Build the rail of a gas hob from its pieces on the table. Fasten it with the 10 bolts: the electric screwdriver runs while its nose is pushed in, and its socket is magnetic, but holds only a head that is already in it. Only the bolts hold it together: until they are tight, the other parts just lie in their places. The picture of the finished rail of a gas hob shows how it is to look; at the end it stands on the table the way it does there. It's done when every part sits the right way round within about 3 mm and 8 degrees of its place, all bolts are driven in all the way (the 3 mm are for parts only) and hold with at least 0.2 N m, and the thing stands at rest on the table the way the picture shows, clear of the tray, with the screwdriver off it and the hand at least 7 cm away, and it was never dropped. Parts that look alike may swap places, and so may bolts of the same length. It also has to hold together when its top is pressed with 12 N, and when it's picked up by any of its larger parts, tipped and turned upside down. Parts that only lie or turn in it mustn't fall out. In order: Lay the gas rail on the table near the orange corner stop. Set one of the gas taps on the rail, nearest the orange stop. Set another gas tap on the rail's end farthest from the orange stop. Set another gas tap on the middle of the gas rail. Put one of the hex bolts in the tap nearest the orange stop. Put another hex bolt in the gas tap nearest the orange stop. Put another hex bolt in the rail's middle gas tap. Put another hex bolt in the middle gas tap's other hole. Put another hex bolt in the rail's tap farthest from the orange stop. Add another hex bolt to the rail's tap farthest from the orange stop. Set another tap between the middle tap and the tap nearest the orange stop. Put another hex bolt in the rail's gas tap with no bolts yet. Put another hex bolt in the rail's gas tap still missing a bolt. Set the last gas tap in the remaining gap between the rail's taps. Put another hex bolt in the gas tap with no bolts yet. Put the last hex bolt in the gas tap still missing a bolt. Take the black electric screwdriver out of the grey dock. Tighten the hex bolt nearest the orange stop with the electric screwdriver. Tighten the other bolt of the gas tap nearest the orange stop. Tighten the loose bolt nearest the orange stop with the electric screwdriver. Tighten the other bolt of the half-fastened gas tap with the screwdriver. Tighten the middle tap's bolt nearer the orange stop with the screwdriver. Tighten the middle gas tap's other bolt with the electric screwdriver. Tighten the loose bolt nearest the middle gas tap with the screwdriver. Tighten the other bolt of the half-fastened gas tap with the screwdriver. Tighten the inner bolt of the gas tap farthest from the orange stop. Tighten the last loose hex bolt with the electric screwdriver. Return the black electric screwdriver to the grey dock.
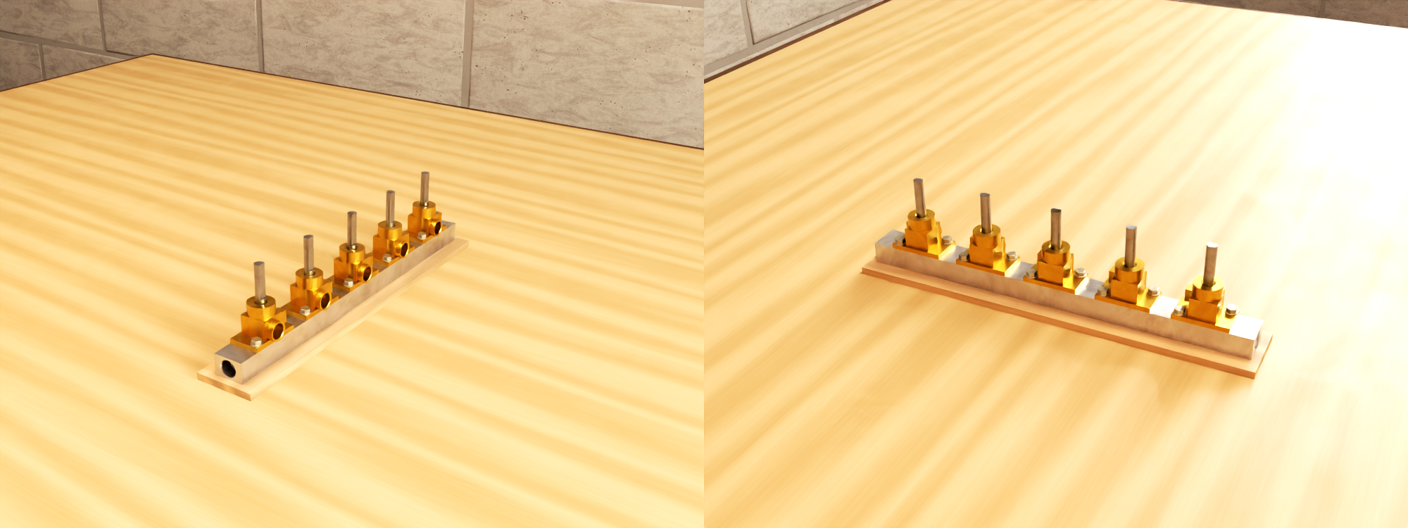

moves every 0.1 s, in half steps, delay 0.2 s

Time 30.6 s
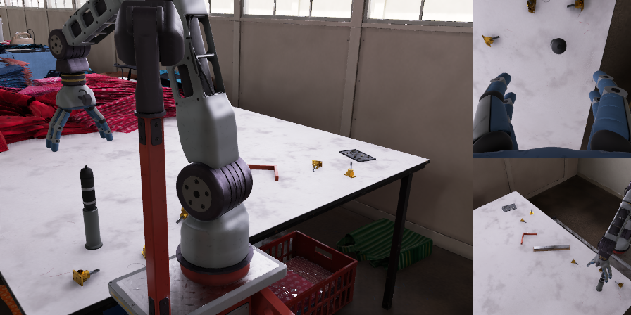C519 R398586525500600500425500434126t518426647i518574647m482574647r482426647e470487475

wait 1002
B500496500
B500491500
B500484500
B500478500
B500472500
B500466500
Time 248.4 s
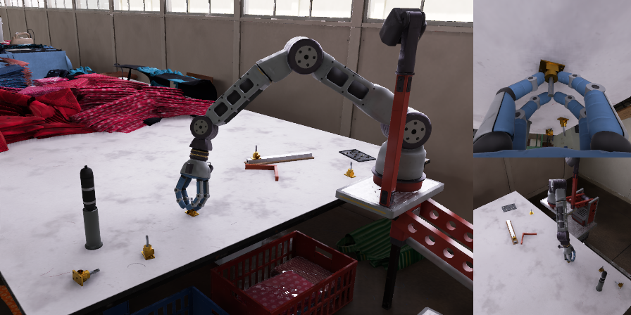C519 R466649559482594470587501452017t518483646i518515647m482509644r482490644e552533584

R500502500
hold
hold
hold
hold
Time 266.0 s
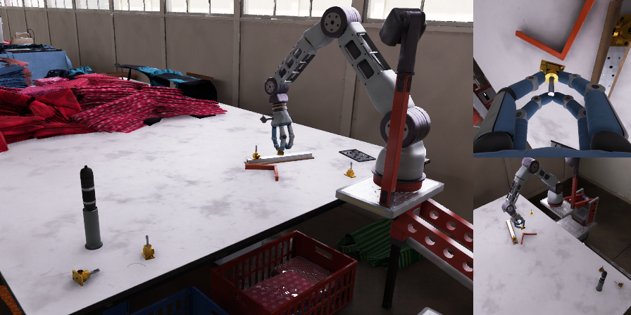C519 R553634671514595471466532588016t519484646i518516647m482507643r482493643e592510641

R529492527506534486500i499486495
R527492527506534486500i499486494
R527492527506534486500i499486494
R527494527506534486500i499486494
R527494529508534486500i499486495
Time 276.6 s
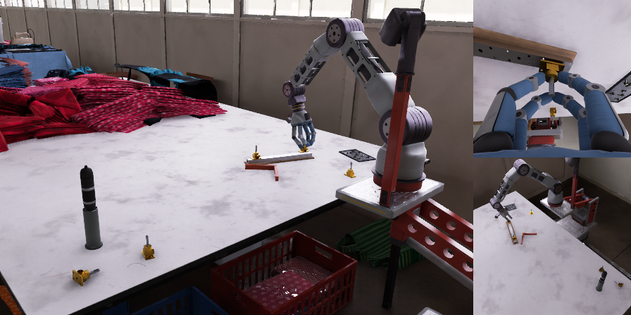C519 R580642703524593471580498561016t518483646i518516647m482507643r482493643e602520661

R500500500i499486494
Ri499486494
Ri499486495
Ri499486495
Ri499486495
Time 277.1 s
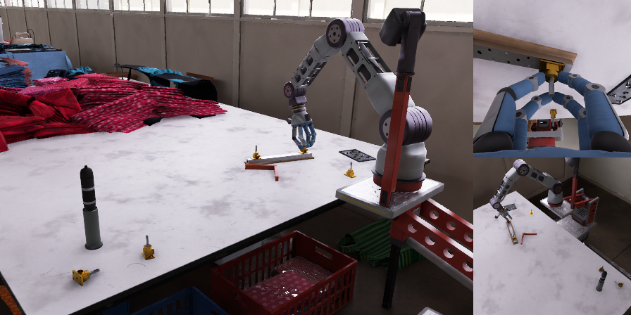C519 R581642703523593471580499560016t518483646i518515647m482507643r482493643e602520661

Ri499486495
Ri499486494
Ri499486494
Ri499486494
Ri499486495
Ri499486495
Ri499486495
Ri499486495
Ri499486494
Ri499486494
Ri499486494
Ri499486495
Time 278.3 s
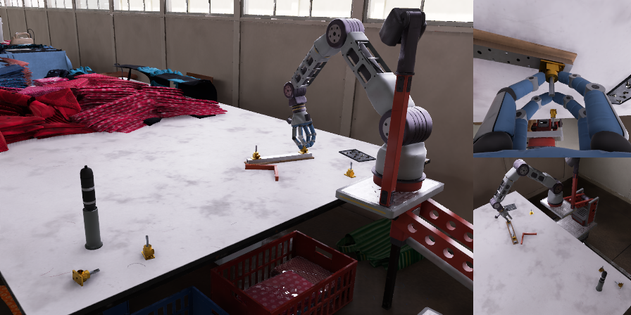C519 R581642703523593471580499560016t518483646i518516647m482507643r482493643e602520661

Ri499486495
Ri499486495
Ri499486494
Ri499486494
Ri499486494
Ri499486495
Ri499486495
Ri499486495
Ri499486494
Ri499486494
Ri499486494
Ri499486495
Ri499486495
Ri499486495
Ri499486494
Ri498486494
Ri498486494
Ri498486495
Ri498486495
Ri498486495
Ri498486494
Ri498486494
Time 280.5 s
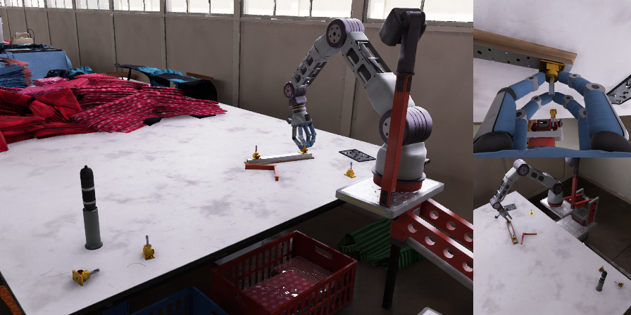C519 R581642703523593471580499560016t518483646i518515647m482507643r482493643e602520661

Ri498486494
Ri498486495
Ri498486495
Ri498486495
Ri498486494
Ri498486494
Ri498486494
Ri498486495
R500502500i498486495
R500506500i498486495
R500506500i498486494
Ri498486494
Ri498486494
Ri498486495
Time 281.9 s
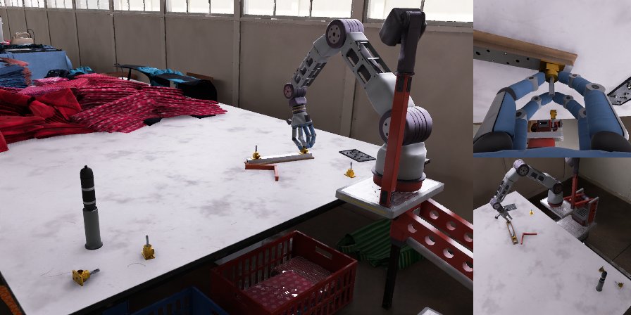C519 R581643703523593471580499560016t518483646i518516647m482507643r482493643e602521662

Ri498486495
Rt500505498i499492497m500498499r500502499
Rt500501500i500499500m500499500r500501500
Rt500499500i500501500m500501500r500499500
hold
R500502500t500499500i500501500m500502500r500498500
Rt500499500
Rt500496499i500504499m500504500r500496500
hold
Rt500498500i500503500m500505501r500495501
Rt500501500m500507502r500493502
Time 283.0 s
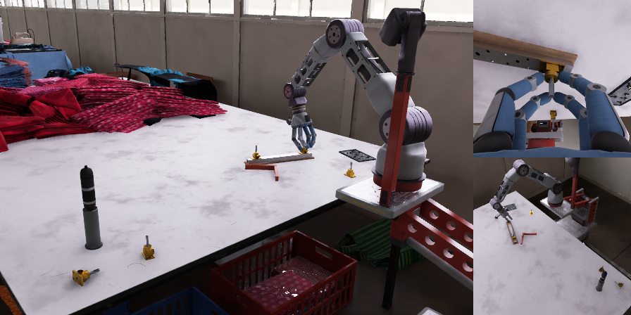C519 R581644703522593471580499560022t518480647i518518647m482509643r482491643e602521662

Rm500508503r500492503
Rt500501500
Rm500504502r500496502
Rm500503501
hold
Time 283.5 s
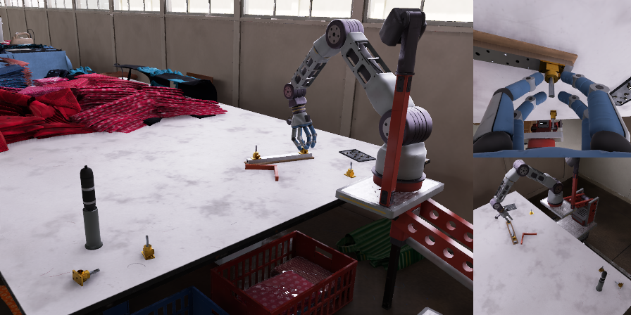C519 R581644703523593471580499560026t518479646i518521647m482518646r482482646e602521662

Rr500499500
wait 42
R500498500
R500490500
R500478500
R500460500
R500448500
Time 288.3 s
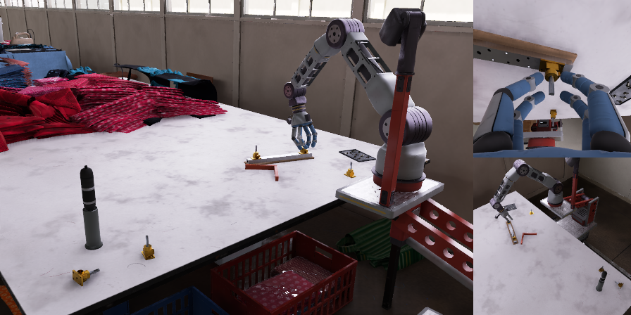C519 R581642703523593471580499560026t518479646i518521647m482521647r482479647e602520661

R500446500
R500454500
R500472500
hold
hold
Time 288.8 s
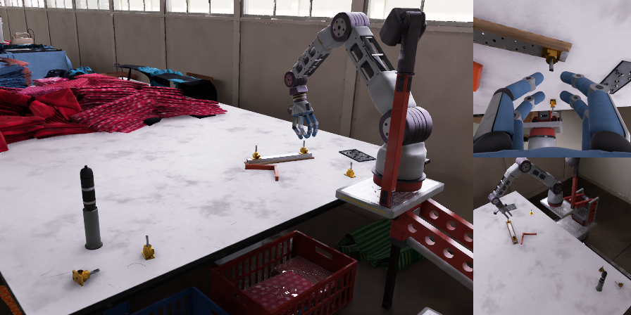C519 R581630703522593471580499560026t518479646i518521647m482521647r482479647e605514657

hold
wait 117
R500496500
R500484500
R500472500
R500466500
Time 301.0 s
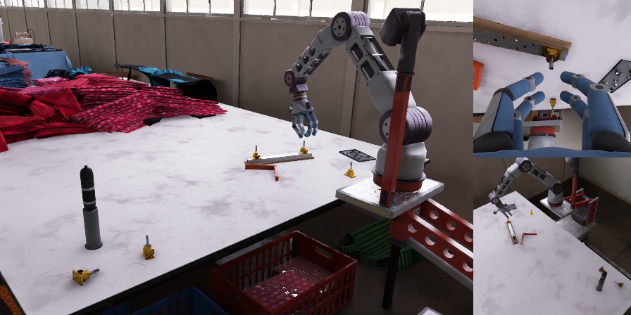C519 R581629703523593471580499560026t518479646i518521647m482521647r482479647e605514656

R498468500
R498480500
R500494500
hold
hold
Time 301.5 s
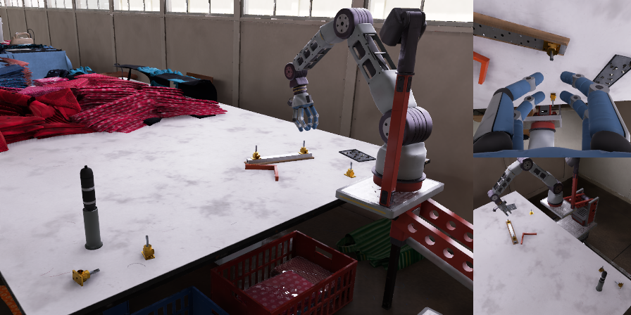C519 R580622703522593471580499560026t518479646i518521647m482521647r482479647e606511653

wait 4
B500501500
B500509500
B501523500
B501539500
B500550500
B500557500
B501559500
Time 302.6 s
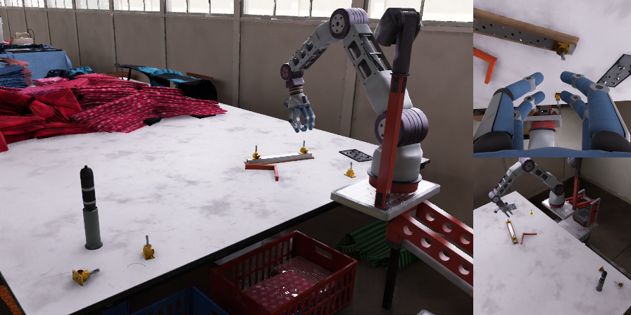C519 R574622698522593471580499560026t518479646i518521647m482521647r482479647e600511648

B501555500
B500547500
B500535500
B500521500
hold
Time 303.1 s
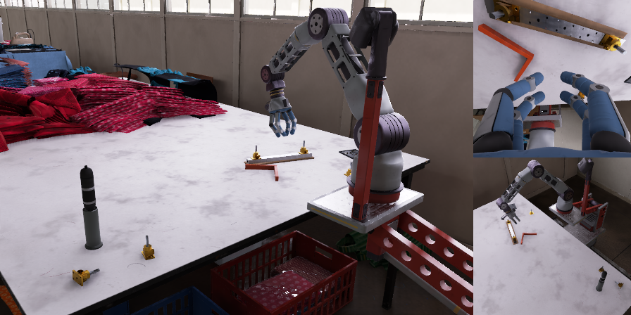C519 R552622678523593471580499560026t518479646i518521647m482521647r482479647e578511629

hold
hold
hold
hold
hold
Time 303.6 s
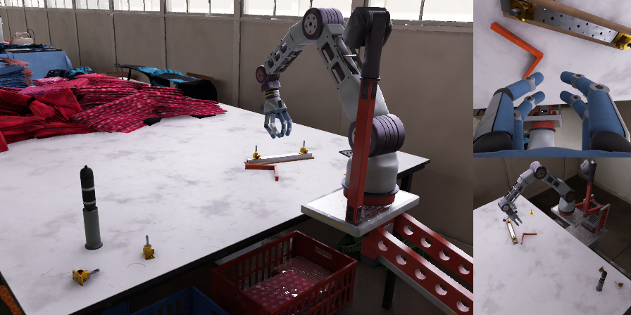C519 R548622675523593471580499560026t518479646i518521647m482521647r482479647e574511625

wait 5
R500506500
R498520502e498518502
R498538502e496536504
R498550502e496546502
R502550500e498546502
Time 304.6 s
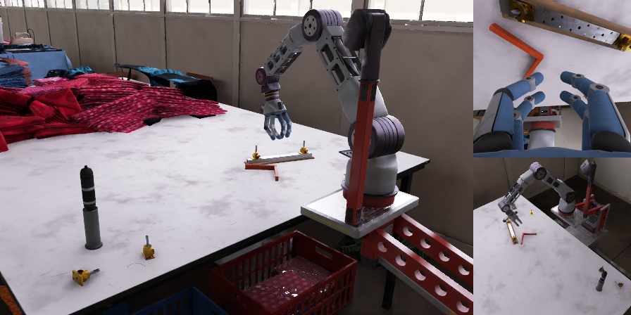C519 R547625675522593471580499560026t518479646i518521647m482521647r482479647e573513625

R502548498e500544500
R502536498e500534498
R500518498
hold
hold
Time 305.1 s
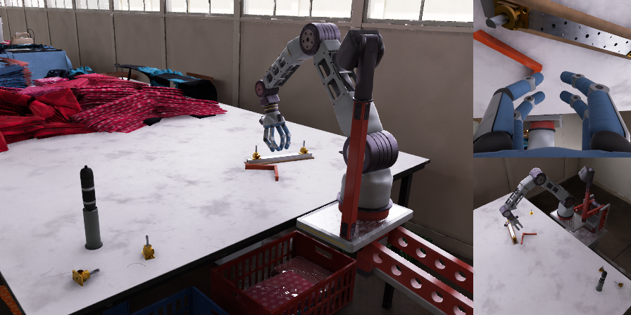C519 R548637675523593471580499560026t518479646i518521647m482521647r482479647e573524626

R500502500
hold
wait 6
R502492500500496502500t500497500i500503500m500503500r500497500
R502472502500486506500
R512454500498474510500r500497500
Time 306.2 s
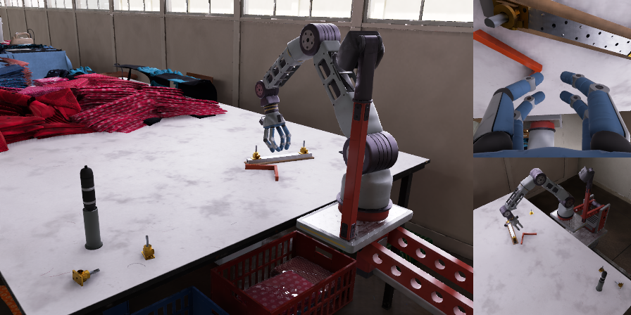C519 R548637675523593471580499560026t518479646i518521647m482521647r482479647e573524626

R530446495496460516500
R554454491497444522500
R578474484499430526500
R590492480499420526500
R590500480501416526500
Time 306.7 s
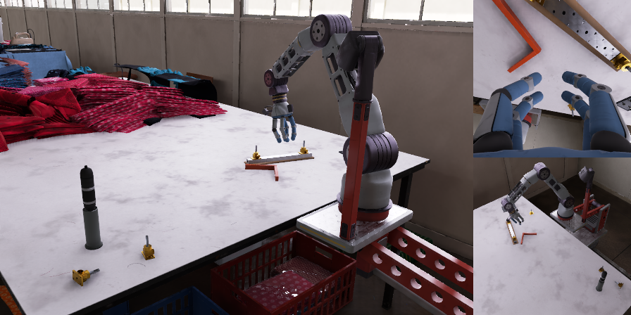C519 R556626674518596477552510585032t518476646i518524647m482524647r482476647e580516619

R582504484503416524500
R576502484503416522500
R570502484504416518500
R566502484506416516500
R562502485506418514500
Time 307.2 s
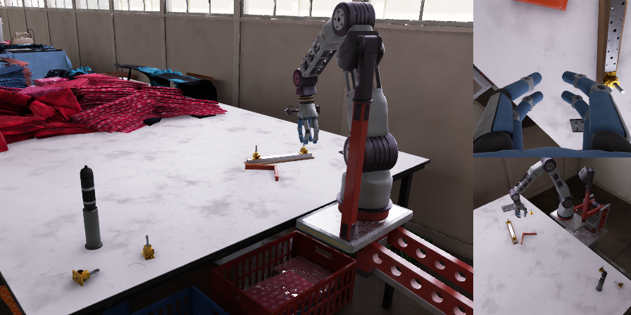C519 R579626669509599489475513596032t518476646i518524647m482524647r482476647e594507606

R560500485508418512500
R560500485510420510500
R558498483510422508500
R556498481510424506500
R555498479512428504500
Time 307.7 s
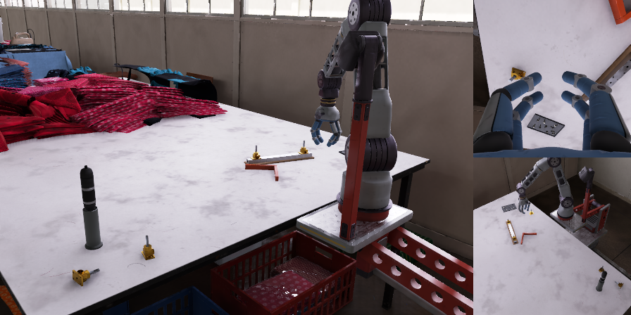C519 R595626665501600501415500553032t518476646i518524647m482524647r482476647e603502595

R555498479514430502500
R555498477514432502500
R553506475512436500500
R553516477512442498500
R542530481512448498500
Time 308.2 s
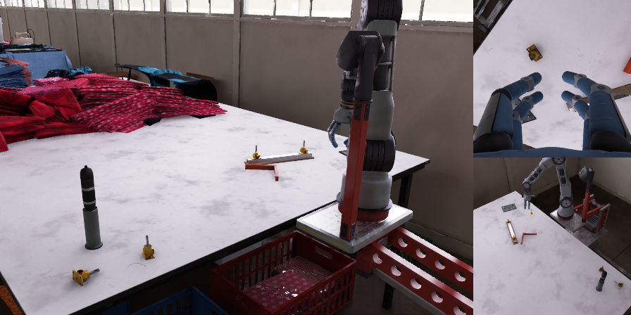C519 R610626660494599511401495491032t518476646i518524647m482524647r482476647e608500585

R524544487512454498500
R508550492508464498500
R502542496506474498500
R500528498504484498500
hold
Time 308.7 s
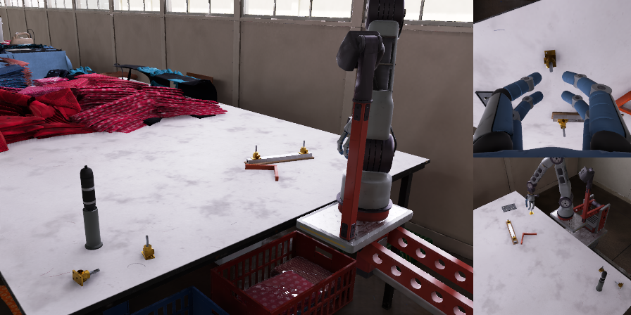C519 R617636656489598516413498451032t518476646i518524647m482524647r482476647e612500587

hold
hold
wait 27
R500506500
R498514502
R498520504
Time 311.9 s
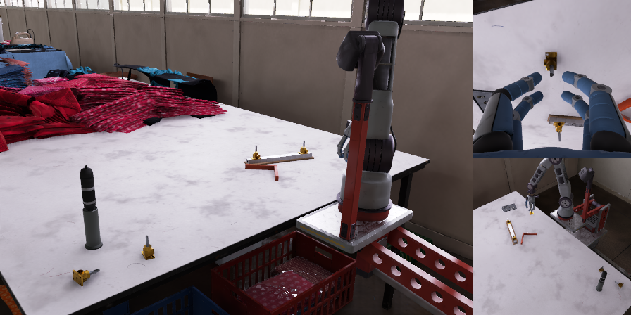C519 R617638656489598517415500447032t518476646i518524647m482524647r482476647e612501590

R498522506
R498526504500500502500
R500532502
R502534500
R500528500
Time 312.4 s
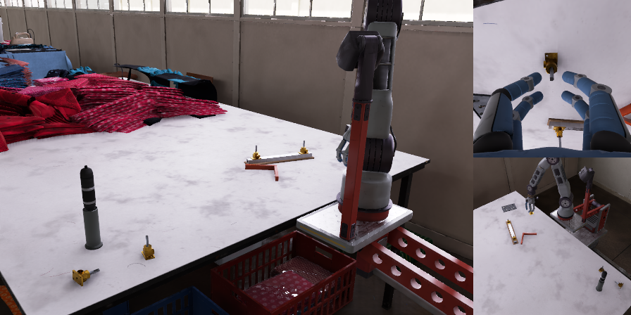C519 R616643657488598517415499447032t518476646i518524647m482524647r482476647e613502596

R500518498
R500510498
R500506500
R500506500
hold
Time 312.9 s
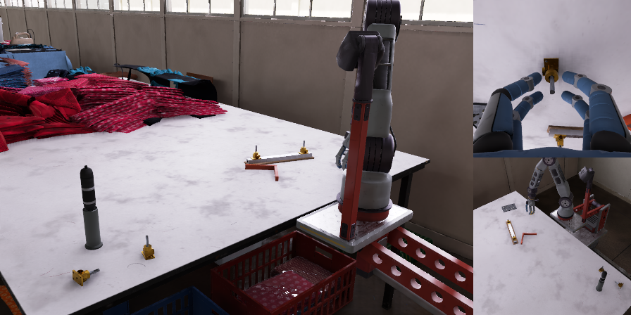C519 R617650657488598517415499447032t518476646i518524647m482524647r482476647e615505603

hold
hold
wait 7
R500498502
hold
hold
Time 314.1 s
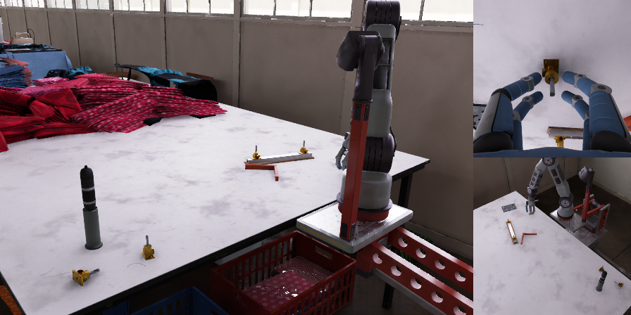C519 R617650657488598517415499447032t518476646i518524647m482524647r482476647e615505603

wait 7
Rt500503500i500496500m500496500r500504500
Rt500504500i500494500m500495500r500505500
Rm500495500r500505500
Rt500504501i500494500m500495500r500505500
Rt500504501i500494500m500495500r500505500
Rt500505500i500494500m500495500r500505500
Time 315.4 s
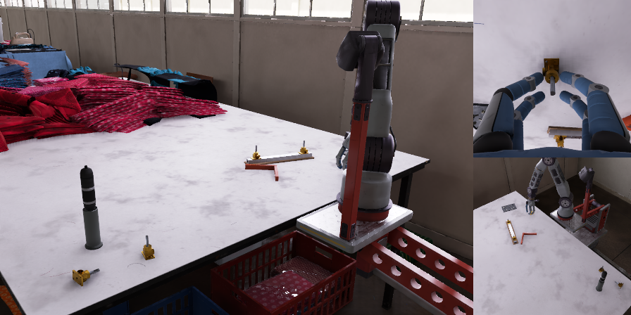C519 R617650657488598517415499447024t518480646i518519647m482520647r482480647e615505603

Rt500506500i500499500m500495500r500505500
Rt500501499i500500499m500495500r500505500
Rm500495500r500505500
Rm500495500r500506500
Rm500495500r500506500
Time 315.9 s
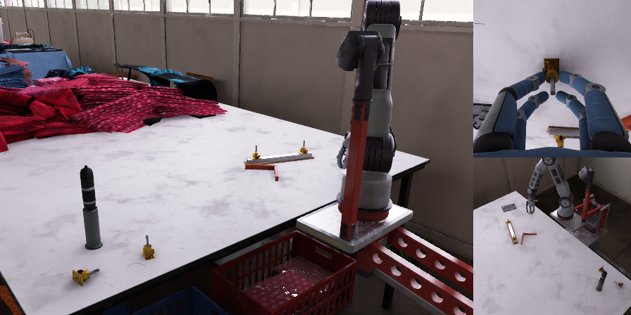C519 R617650657488598517415499447018t518484648i518518648m482513647r482487647e615505603

Rm500495500r500506500
Rt500502500i500497499m500498499r500502499
Rt500505498i500492497m500494496r500506496
Rt500509497i500487495m500489494r500510494
Rt500510496i500486495m500488494r500512494
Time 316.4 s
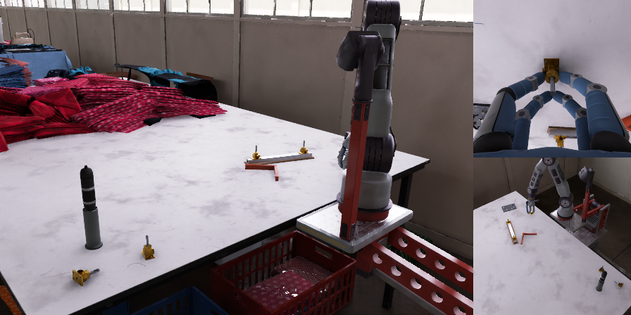C519 R617650657488598517415499447019t518483647i518518647m482507647r482493647e615505603

hold
hold
R500490500
R500480500
R500470500
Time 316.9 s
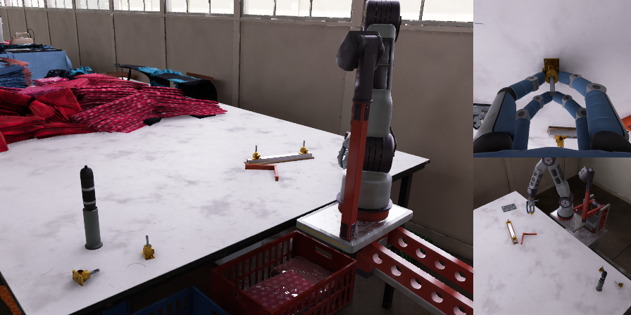C519 R617650657488598517415499447016t518484646i518516646m482506645r482495645e615505603

R500466500
R500474500
hold
hold
hold
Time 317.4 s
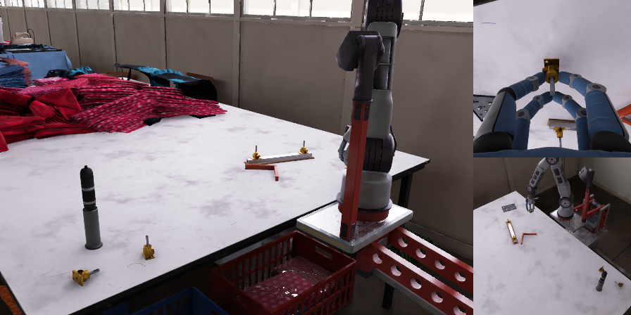C519 R617643657488598517415499447016t518484646i518516646m482506645r482495645e614503596

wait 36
Rt500510496
hold
hold
hold
hold
hold
hold
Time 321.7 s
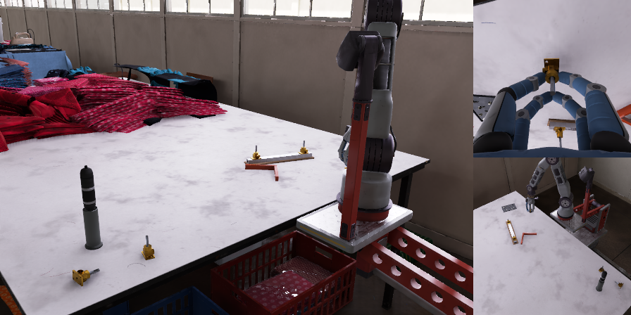C519 R617643657488598517415499447016t518484646i518516646m482506645r482495645e614503596

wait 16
R498498502
R484494510498506500500
R470492521496514502500
R459490531496520502500
R453490535494526500500
R451490537490532500500
R451490539490534500500
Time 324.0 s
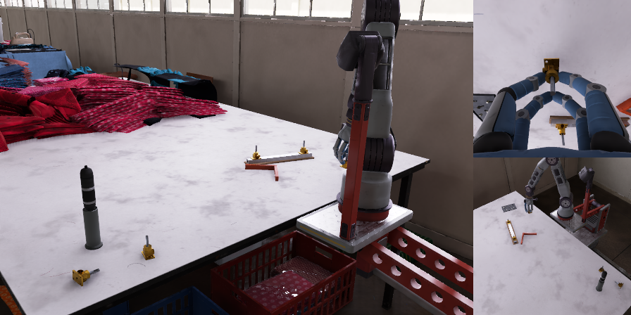C519 R611642661489598516411497455016t518484646i518516646m482506645r482495645e611503597

R453490537490536500500
R457490535490536500500
R461490533490538498500
R461492531490538498500
R461492531490536498500
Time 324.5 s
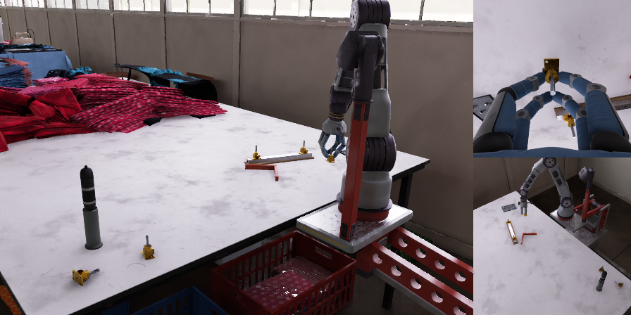C519 R599639671494599510401495485016t518484646i518516646m482506645r482495645e605505604

R463492529492536498500
R465492527494538496500
R465492525496538496500
R463490525498536496500
R465490525498536494500
